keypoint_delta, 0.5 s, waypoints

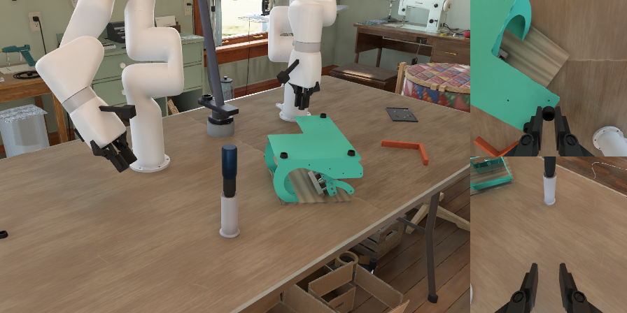R -267 455 937, 55 82 -15, -28 0 -96, 31. L 208 425 1291, -3 100 -2, -64 0 77, 17. Camera 616, 0 43 90, 100 0 0

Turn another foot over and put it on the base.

R419516462453528491430528501 L495502498509500500503500508
